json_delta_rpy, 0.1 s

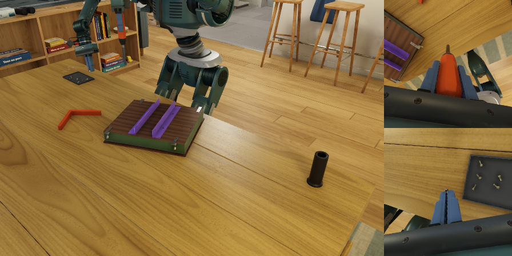R 326 -341 66, 14 35 -93, 33 -90 -29, 2. L 334 -52 321, 0 0 -100, -67 -74 0, 30. Base. Camera 1159 1033 661, -65 -55 -52, -65 76 0

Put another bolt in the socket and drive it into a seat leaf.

{"right": {"position": {"x": 0.0, "y": 22.8, "z": 6.6}, "rotation": {"roll": 3.4, "pitch": -3.9, "yaw": 4.2}, "grip": 0.00}, "left": {"grip": 0.01}}
